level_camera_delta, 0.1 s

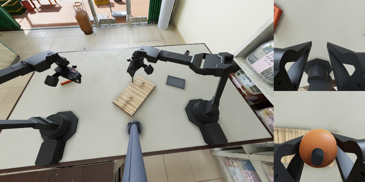R -34 515 453, -28 95 15, 47 0 88, 38. L -385 502 360, 0 100 1, 92 1 -39, 34. Head -6 60. Camera 652, 0 87 50, 100 0 0

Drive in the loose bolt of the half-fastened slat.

R500500500500500500495 L500500500500500500499
